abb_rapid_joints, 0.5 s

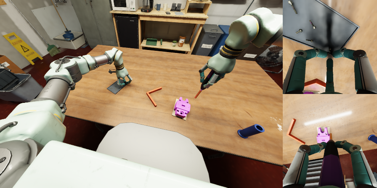R joints 112 42 -103 98 -109 107 -26, 510 -229 223, 1 2 -100, -70 -72 -2, 26, tips 0 -18 146, 19 12 147, -19 12 146. L joints 81 35 -93 65 -114 91 35, 610 262 16, 1 -12 -99, 84 54 -6, 16, tips 0 16 132, 14 -8 133, -13 -8 132. Torso joints 289. Base. Camera 102 16 559, 61 14 -78, 22 -98 0
T_ROB_R: MoveAbsJ [111.6,42.1,-102.8,97.8,-108.7,107.4,-26.2], vmax, fine, tool0;
T_ROB_R: g_MoveTo 25.9;
T_ROB_R: Set_thumb [0.0,-17.8,146.0];
T_ROB_R: Set_index [19.5,12.3,146.7];
T_ROB_R: Set_middle [-18.8,11.6,146.2];
T_ROB_L: MoveAbsJ [81.2,35.2,-92.6,64.9,-114.1,90.7,35.0], vmax, fine, tool0;
T_ROB_L: g_MoveTo 15.6;
T_ROB_L: Set_thumb [0.0,15.9,132.5];
T_ROB_L: Set_index [13.9,-8.1,132.9];
T_ROB_L: Set_middle [-13.2,-7.9,132.4];
Set_torso [289.4];
Set_base [0.0,0.0,0.0];

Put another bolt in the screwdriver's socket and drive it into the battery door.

T_ROB_R: MoveAbsJ [111.8,42.1,-102.8,97.8,-108.7,107.5,-26.2], vmax, fine, tool0;
T_ROB_R: g_MoveTo 11.2;
T_ROB_R: Set_thumb [3.0,3.2,134.0];
T_ROB_R: Set_index [-19.5,-5.7,116.7];
T_ROB_R: Set_middle [16.2,-3.4,122.2];
T_ROB_L: MoveAbsJ [79.9,34.7,-92.6,63.7,-113.9,89.5,33.6], vmax, fine, tool0;
T_ROB_L: Set_thumb [0.0,16.2,133.1];
T_ROB_L: Set_index [13.9,-8.2,132.8];
T_ROB_L: Set_middle [-13.4,-8.1,132.6];
Set_base [0.0,-0.1,0.0];
